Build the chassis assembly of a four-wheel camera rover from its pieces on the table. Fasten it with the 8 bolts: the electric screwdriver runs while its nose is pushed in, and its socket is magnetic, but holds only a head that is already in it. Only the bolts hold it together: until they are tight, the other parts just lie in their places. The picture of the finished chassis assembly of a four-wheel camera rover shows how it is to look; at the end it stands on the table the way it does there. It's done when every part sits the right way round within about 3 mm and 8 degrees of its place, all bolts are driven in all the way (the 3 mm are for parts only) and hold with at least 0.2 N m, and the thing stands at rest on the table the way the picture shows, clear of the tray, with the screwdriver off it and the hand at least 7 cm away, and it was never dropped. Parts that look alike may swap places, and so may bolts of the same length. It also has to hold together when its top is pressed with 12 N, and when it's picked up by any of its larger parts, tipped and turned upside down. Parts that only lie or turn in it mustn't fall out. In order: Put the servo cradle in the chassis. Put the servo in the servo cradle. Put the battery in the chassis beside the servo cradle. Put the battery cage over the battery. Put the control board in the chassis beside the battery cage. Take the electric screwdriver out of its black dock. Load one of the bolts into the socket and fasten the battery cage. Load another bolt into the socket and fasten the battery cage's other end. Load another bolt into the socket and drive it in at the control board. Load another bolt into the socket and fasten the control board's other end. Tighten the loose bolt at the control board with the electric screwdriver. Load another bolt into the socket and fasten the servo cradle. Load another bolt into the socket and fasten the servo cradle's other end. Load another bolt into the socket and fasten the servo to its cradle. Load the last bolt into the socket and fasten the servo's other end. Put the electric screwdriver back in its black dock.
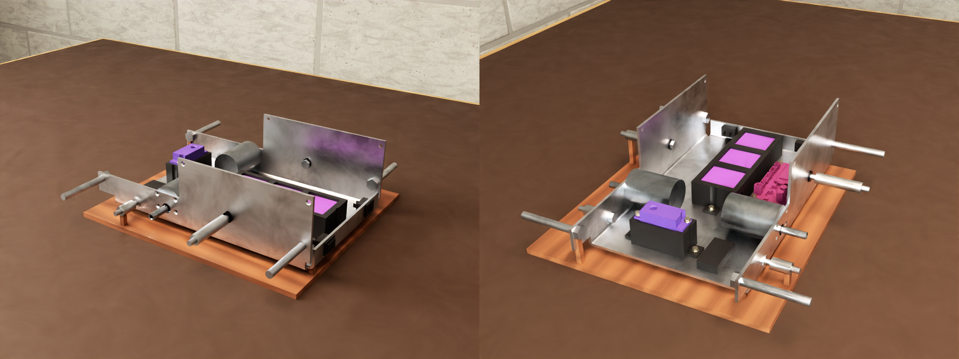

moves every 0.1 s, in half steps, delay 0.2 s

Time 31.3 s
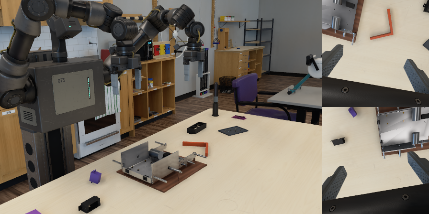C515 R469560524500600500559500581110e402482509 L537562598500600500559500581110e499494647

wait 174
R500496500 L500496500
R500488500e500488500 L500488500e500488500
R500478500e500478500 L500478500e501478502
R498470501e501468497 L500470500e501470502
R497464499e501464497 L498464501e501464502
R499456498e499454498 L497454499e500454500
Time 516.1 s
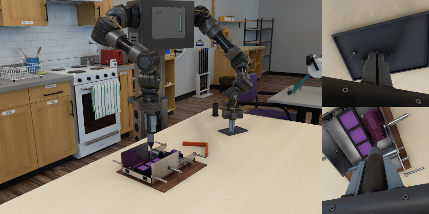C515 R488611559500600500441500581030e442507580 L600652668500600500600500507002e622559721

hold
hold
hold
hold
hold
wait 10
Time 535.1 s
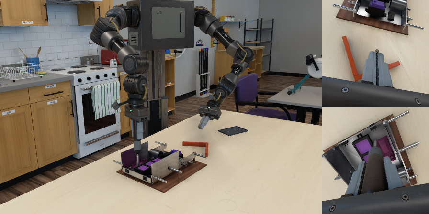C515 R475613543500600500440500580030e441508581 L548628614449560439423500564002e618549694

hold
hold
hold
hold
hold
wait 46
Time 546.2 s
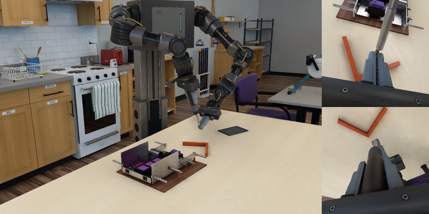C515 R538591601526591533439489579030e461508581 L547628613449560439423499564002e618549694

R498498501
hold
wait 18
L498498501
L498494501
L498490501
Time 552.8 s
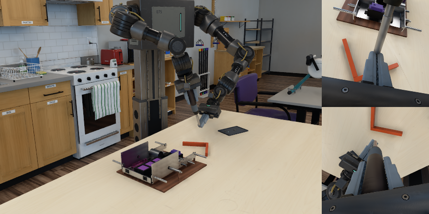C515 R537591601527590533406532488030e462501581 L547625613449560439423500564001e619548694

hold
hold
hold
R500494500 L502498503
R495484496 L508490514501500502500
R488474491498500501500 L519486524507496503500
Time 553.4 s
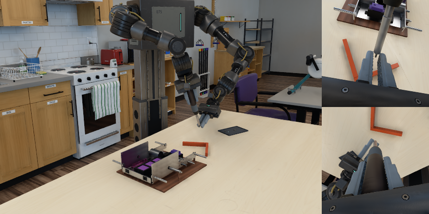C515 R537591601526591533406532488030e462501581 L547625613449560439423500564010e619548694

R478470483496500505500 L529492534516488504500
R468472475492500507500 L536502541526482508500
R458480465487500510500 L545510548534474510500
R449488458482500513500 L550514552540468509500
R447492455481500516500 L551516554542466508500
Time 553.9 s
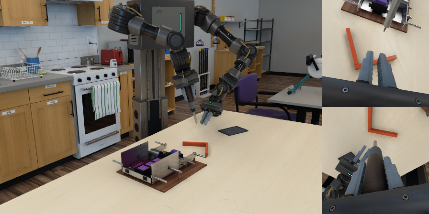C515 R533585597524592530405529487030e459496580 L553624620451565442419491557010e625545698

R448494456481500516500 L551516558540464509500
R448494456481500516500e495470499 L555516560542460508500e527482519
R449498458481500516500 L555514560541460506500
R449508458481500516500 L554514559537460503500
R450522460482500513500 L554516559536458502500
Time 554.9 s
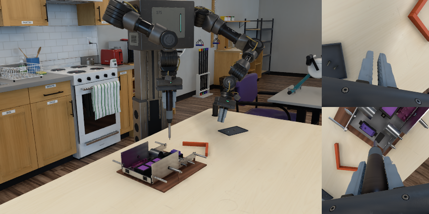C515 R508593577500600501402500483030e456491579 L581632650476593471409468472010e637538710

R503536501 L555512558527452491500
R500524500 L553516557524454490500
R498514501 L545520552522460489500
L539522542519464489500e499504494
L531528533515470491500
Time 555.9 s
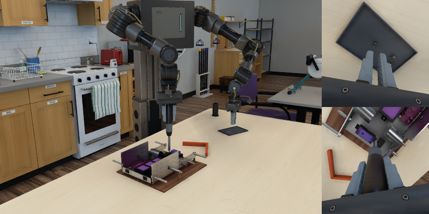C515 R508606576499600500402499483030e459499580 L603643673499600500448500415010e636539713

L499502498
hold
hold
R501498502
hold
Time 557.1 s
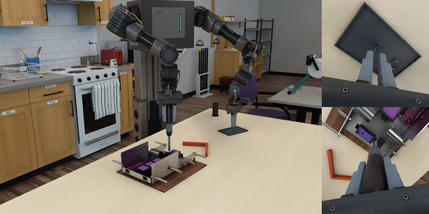C515 R508606576499600500402499483030e459500580 L603646673500600500448500415010e636540713

hold
hold
hold
hold
hold
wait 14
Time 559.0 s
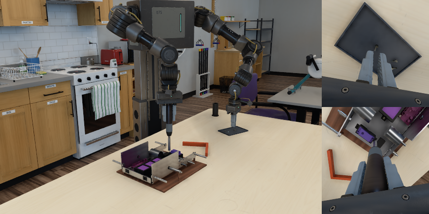C515 R508606576499600500402499483030e459500580 L603646673500600500448500415010e636540713

hold
hold
hold
hold
hold
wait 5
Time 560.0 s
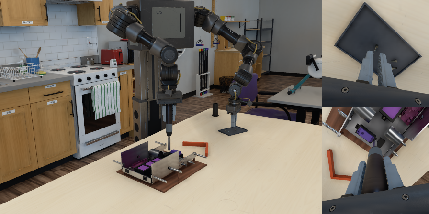C515 R508606576499600500402499483030e459500580 L603646673500600500448500415010e636540713

hold
hold
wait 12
R500502500 L499506503500502500500
R500510500 L499514503500506500500
R502512499 L499518503500508500500
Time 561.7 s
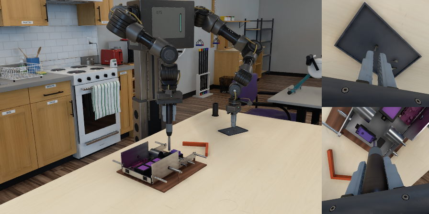C515 R508606576499600500402499483030e459500580 L603646673500600500448500415010e636540713

R503506498 L499520503500510500500
R502506499 L499518503
R500508500 L499514503
R500508500 L499512503
R500506500 L498510501500500500490
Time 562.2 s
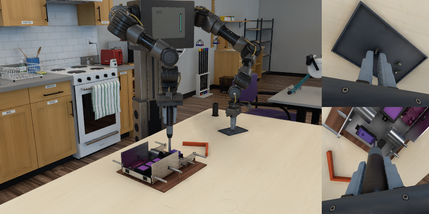C515 R509608576499600500402499483030e460501580 L603650674500600500442500418010e634542713

R500504500
R499502503
R499500503
R498498501
hold
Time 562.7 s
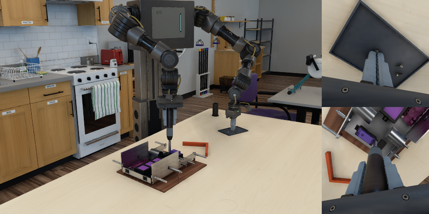C515 R509610576499600500402499483030e461503581 L603652674500600500442500418002e633543713

R499498498
R502498499
R504498502
R502498503
R499498505
R497498502
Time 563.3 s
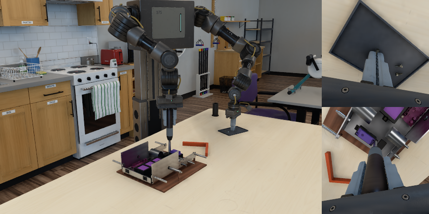C515 R509611576499600500402499483030e461503581 L603652674500600500442500418002e633543713

R497500499
hold
R500502500
hold
R501502502
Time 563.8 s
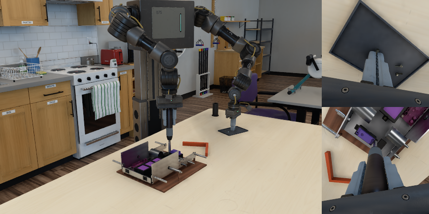C515 R508611576500600500402500483030e460503581 L603652674500600500442500418002e633543713

hold
hold
R500502500
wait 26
R500500500
R502496499
R502494499
R500496500
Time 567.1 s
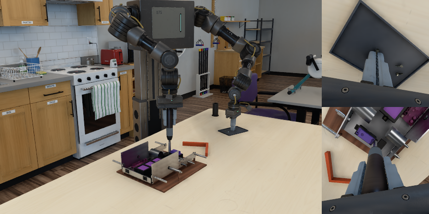C515 R509611576499600500402499483030e461503581 L603652674500600500442500418002e633543713

hold
R499500498
hold
R502500499
R503498501
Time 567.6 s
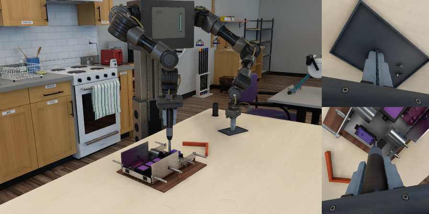C515 R509610576499600500402499483030e461503581 L603652674500600500442500418002e633543713

R502498503
R500498504
R497498502
hold
R500498496
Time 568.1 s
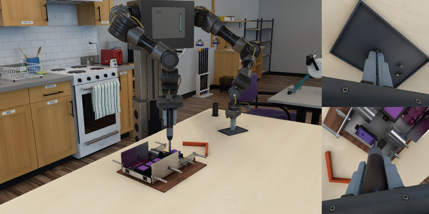C515 R509611576499600500402499483030e461503581 L603652674500600500442500418002e633543713

hold
R502500499
hold
hold
hold
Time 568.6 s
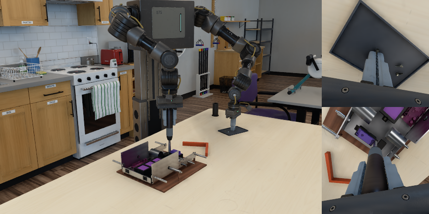C515 R509611576499600500402499483030e461503581 L603652674500600500442500418002e633543713

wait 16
R501496502
R500494500
R500496500
R500500500
R502500503
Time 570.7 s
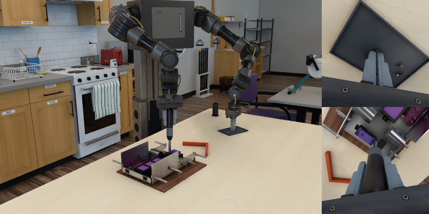C515 R509610576499600500402499483030e461503581 L603652674500600500442500418002e633543713

hold
R499498503
R497498499
R496498498
R500498496
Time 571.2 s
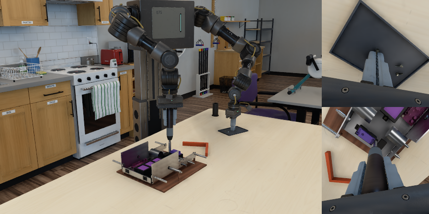C515 R509611576499600500402499483030e461503581 L603652674500600500442500418002e633543713

R502498496
R504498500
R505500501
R504500502
R501498502499500498500
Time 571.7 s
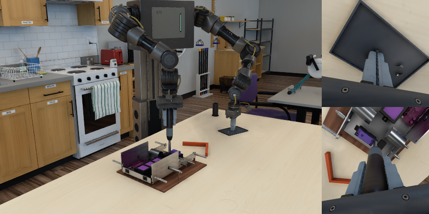C515 R509611576499600500402499483030e461503581 L603652674500600500442500418002e633543713

R498498501
hold
R500500500
hold
hold
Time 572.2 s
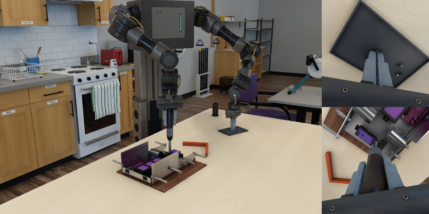C515 R509611576500600500402500483030e461504581 L603652674500600500442500418002e633543713

hold
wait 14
L501496502
R500502500 L501482502
R500506500 L498464497498504501500
R500508500 L492448491497508502500
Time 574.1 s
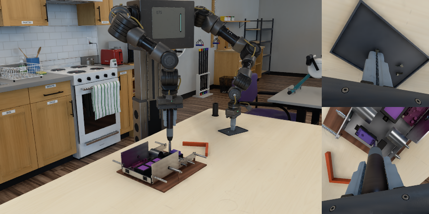C515 R509611576500600500402500483030e461504581 L603652674500600500442500418002e633543713

R500508500 L480442479491516505500
R500510500 L465444460486530508500
R500510500 L453456444481540511500
L446472437478546513500
R500508500 L445484435474546511500e495496484
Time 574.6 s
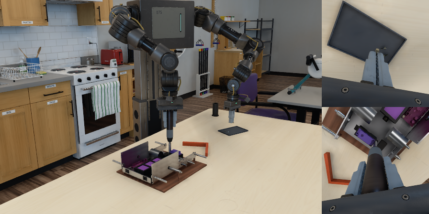C515 R509613576499600500402499483030e461505581 L598638668495600493430491430002e638537713

L443490436471546510500
L441492437470546509500
L441492437468546505500
L442492439467544503500
L442494439466544502500
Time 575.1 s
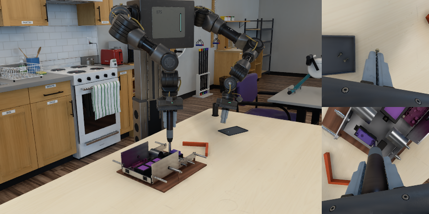C515 R509613576499600500402499483030e461505581 L584634653480595476410473465002e636537709

L445494440465542500500
R500508500 L445494440464540498500
L445492440461540498500
L444492438460540496500
R500508500 L446492441462536495500
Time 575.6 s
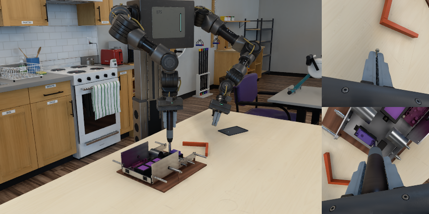C515 R509613576499600500402499483030e461505581 L567632635465583457406469517002e631541704

L448490445462532495500
L454488451464528494500e475514473
L459490455468524493500
L466494459473520493500
L472496468478516494500
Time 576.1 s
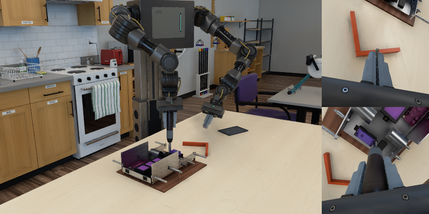C515 R509613576499600500402499483030e461505581 L554629621454568444416486553002e624546698

L479496477484512496500
R501508502 L486498485489508497500
L492498491493504500500
R500508500 L497500495
hold
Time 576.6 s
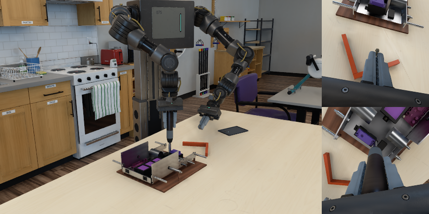C515 R509613576499600500402499483030e461506581 L548628614449561439423499564002e619548693

hold
R500506500
hold
hold
hold
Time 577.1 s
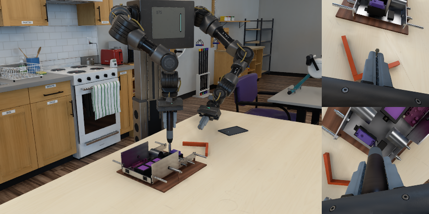C515 R509614576499600500402499483030e461506581 L547628614449560439423499564002e618549693

R500508500
hold
hold
hold
hold
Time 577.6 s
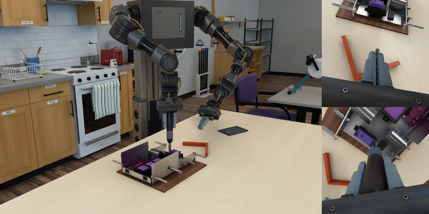C515 R509614576499600500402499483030e461506581 L547628614449560439423499564002e618549693

hold
hold
hold
hold
hold
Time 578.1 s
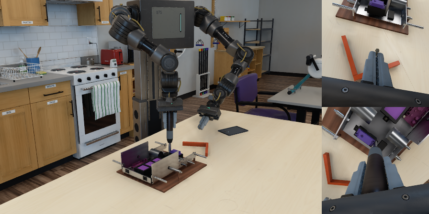C515 R509614576499600500402499483030e461506581 L547628614449560439423499564002e618549693

hold
hold
hold
hold
hold
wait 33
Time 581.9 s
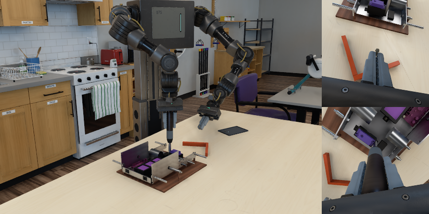C515 R509614576499600500402499483030e461506581 L547628614449560439423499564002e618549693

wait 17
R501502502
R501492502
R499476503e498478497
R498456501 L500500500499500498500
R500434500
R500420500
R503410501
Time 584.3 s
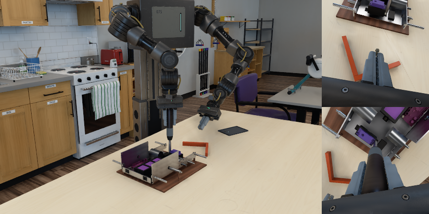C515 R509609576500600500402500483030e460502580 L547628613449560439423500564002e618548693

R509408507503500498500
R517420518509500495500
R532446530513500490500
R542474540518500487500e503492501
R547492544520500486500 Le504504500
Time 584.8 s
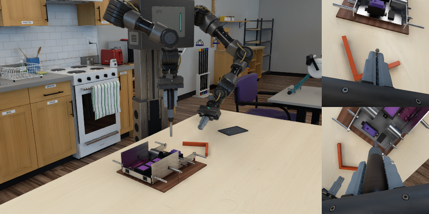C515 R511587578502600502402502483030e456488579 L547628614449560439423500564002e618548693

R553498545519500484500e508516502
R551504546519500484500 Le512510500
R553498543518500483500e510518501
R543508544518500487500 Le511508498
R541502538513500487500
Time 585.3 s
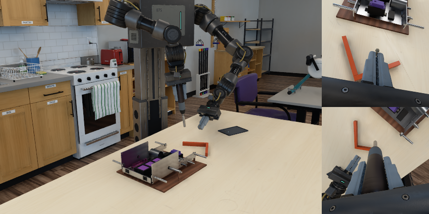C515 R524584589515597519403518484030e457490579 L547628613449560438423500564002e617547693

R533512536513500490500e510526501
R531506528511500491500
R521518523509500495500
R517518518504500495500
R510516513
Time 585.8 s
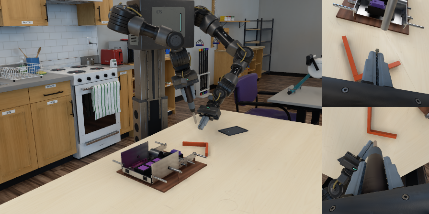C515 R534587598525592531405530487030e460497580 L547628614449560439423500564002e618548693

R504512507
R501506502
L501498502
hold
hold
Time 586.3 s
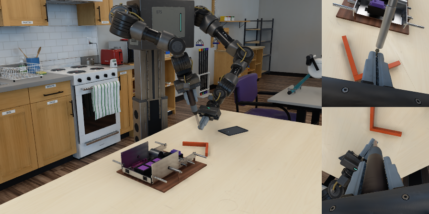C515 R537591601526591533406532488030e462501580 L547628614449560439423500564002e618548693

hold
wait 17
L498498501
L496494498
L496490498
L496492498
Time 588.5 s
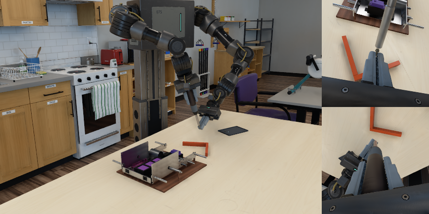C515 R537591601526591532406532488030e462501580 L547628614449560439423500564002e618548693

L499496498
L498496497
hold
L502498499
R499500503502500499500 L503498501
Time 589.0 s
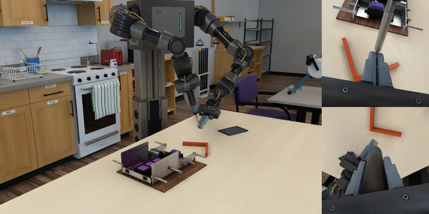C515 R536591601526591532406531488030e462501580 L547626613449561439423500564002e618548693

L502496503
L498496504
hold
L496498500
L495500499
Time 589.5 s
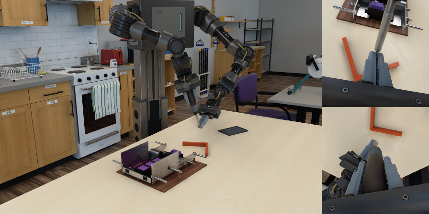C515 R536591601527590533406532488030e461501580 L547626613449561439423500564002e619547693

L496498498
L499496498
R503498501505512504500 L502496499
R503498501513540513500
R501500502518566522500
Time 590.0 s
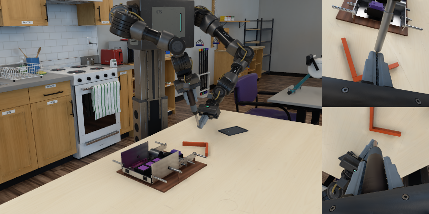C515 R536591601526591533406531489030e462501580 L546626613449561439423500564002e618548693

R501500502524582528500
R500500500526588531500e497518502
R500498500527590533500
R501498502524580528500
R501498502518564522500 L501498502
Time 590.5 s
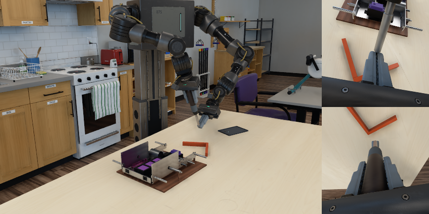C515 R537591601526591533416505554030e460505581 L546626613449560439423500564001e618547693

R501498502511538514500
R500498500504508502500
R500500500498492497500 L499498498
R501498502498492497500
R501498502499496498500
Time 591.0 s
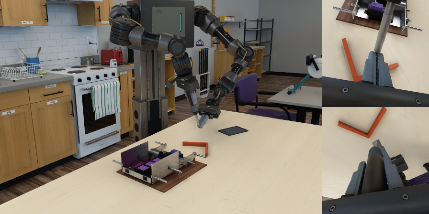C515 R537591601527591533442488580030e460508581 L547626613449561439423500564002e618547693

hold
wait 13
L500500500500500500514
L500500500500500500508
hold
L499500503
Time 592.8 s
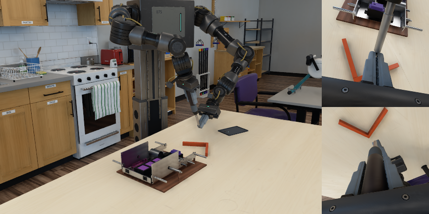C515 R537591601526591533440489579030e460508581 L547626613449561439423500564002e618547692

hold
hold
R497496499 L502500503
R495486496 L508494509
R492476491 L517488520503500501500
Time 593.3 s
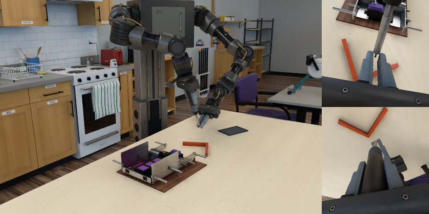C515 R537591601527591533440489579030e460508581 L546626613449561439423500564009e618547692

R488472477497500502500 L530494535512496497500
R483472464492500507500 L544506551522492494500
R479478450487500510500 L556516562532488490500
R480486440482500513500 L564520569537486487500
R479492433481500516500e522464498 L567520574540486485500
